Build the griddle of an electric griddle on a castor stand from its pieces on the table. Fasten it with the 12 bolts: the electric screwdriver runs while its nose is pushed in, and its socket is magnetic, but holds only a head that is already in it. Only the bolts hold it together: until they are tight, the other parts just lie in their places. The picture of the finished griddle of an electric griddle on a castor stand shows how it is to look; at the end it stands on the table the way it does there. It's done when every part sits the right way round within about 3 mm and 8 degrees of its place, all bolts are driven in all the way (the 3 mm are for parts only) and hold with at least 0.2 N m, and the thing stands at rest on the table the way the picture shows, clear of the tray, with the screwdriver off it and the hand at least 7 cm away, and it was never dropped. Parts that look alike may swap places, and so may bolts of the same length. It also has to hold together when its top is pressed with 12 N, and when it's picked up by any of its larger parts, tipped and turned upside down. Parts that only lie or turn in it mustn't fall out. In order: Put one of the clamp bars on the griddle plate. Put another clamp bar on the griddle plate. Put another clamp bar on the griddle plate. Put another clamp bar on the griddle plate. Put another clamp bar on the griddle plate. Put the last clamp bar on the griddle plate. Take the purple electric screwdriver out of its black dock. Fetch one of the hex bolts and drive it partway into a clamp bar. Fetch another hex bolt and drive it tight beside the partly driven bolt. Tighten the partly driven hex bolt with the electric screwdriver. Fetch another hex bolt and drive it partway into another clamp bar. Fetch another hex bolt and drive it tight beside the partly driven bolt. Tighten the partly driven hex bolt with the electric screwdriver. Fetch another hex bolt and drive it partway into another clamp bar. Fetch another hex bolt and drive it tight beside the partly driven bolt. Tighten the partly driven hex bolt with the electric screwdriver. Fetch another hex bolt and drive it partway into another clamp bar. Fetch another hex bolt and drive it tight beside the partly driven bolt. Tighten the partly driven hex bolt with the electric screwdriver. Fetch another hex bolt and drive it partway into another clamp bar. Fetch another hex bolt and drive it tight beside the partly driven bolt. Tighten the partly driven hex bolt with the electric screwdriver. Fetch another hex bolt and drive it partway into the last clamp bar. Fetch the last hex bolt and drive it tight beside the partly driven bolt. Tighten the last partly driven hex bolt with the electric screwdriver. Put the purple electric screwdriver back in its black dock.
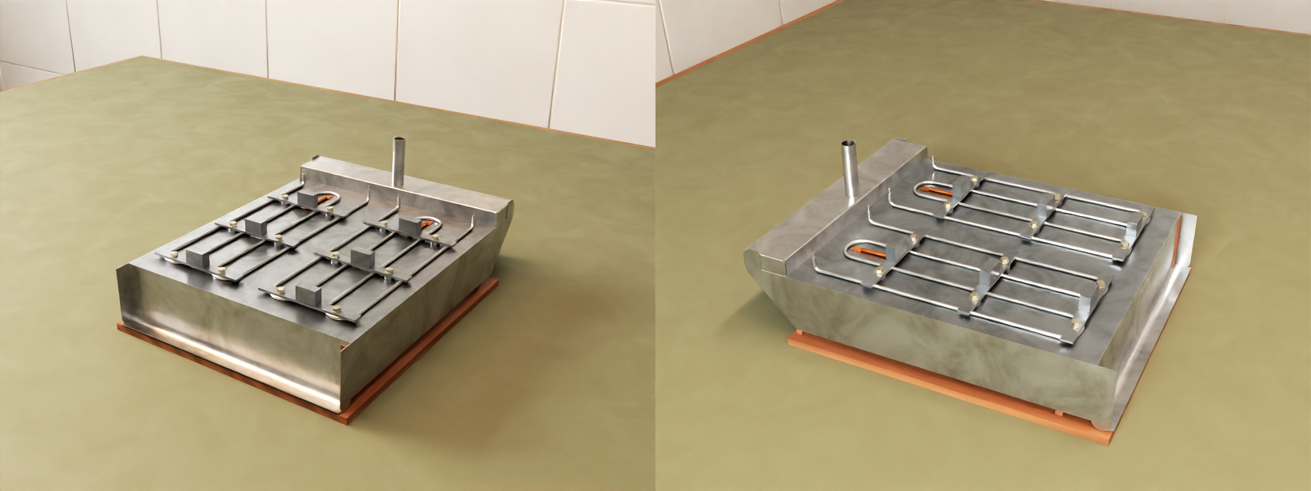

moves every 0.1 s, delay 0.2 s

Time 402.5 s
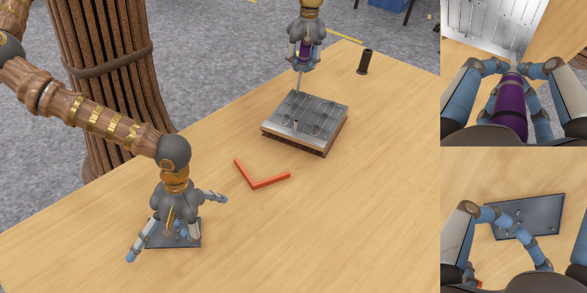C543 R476712394499600500437500578013t500484663i646500658m500516662r354500658e384601425 L574676542501600497418499443020t500520677i522500677m501481676r483500678e560619648

L500495503t503481489
L499497502t503481489
L499498501t503481489
Lt503481489
Lt503482489
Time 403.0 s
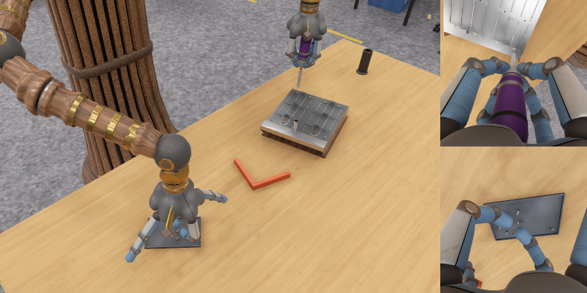C543 R476712394499600500437500578013t500484663i646500658m500516662r354500658e384601425 L574673544502600497418499443020t500520677i522500677m501481676r483500678e560617649

Lt503482489
Lt503481489
Lt503481489
Lt503481489
Lt503481488
Lt503481488
Lt503481488
Lt503481488
Lt503481488
Lt503481488
Lt503481488m504523486
Lt503481488
Lt503481489
Lt503482488
Lt503482488
Lt503481488
Lt503481489
